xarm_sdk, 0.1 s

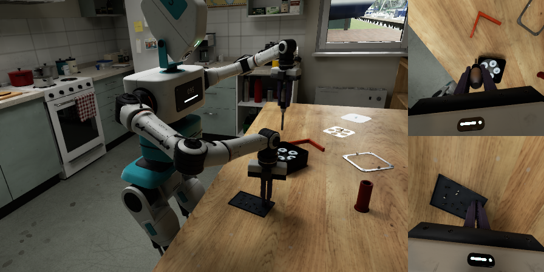R 480 -68 15, 0 0 -100, 98 20 0, 5. L 422 387 261, 0 -1 -100, 96 -28 1, 29. Base. Camera 705 -909 650, -45 80 -39, 88 47 -5
right.set_servo_cartesian([480.1, -68.2, 15.0, 179.7, 0.0, 101.4])
right.set_gripper_position(35)
left.set_servo_cartesian([422.3, 387.2, 260.7, 179.5, 0.6, 74.0])
left.set_gripper_position(195)
base.move(0.0, 0.0, 0.0)

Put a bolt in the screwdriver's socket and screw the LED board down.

right.set_servo_cartesian([480.1, -68.2, 18.0, 179.6, -0.2, 101.3])
right.set_gripper_position(2)
left.set_servo_cartesian([429.7, 362.0, 260.7, 179.5, 0.6, 67.5])
left.set_gripper_position(2)
